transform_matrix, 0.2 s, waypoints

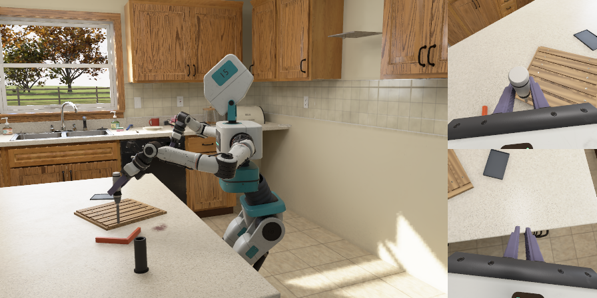R 418 -270 170, 41 0 -91, 0 -100 0, 14. L 625 361 159, 67 -27 -70, -37 -93 0, 32. Base. Camera 361 2025 594, -12 -98 -16, -99 12 -1
right matrix: 0.910 -0.001 0.414 0.418 0.000 -1.000 -0.002 -0.270 0.414 0.002 -0.910 0.170; gripper: 0.014
left matrix: 0.649 -0.367 0.666 0.625 -0.252 -0.930 -0.266 0.361 0.718 0.005 -0.696 0.159; gripper: 0.032
base: 0.000 0.000 0.000

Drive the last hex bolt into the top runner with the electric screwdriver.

right matrix: 0.911 -0.001 0.413 0.418 0.000 -1.000 -0.002 -0.270 0.413 0.002 -0.911 0.170
left matrix: 0.659 -0.367 0.657 0.625 -0.257 -0.930 -0.262 0.362 0.707 0.004 -0.707 0.156; gripper: 0.000
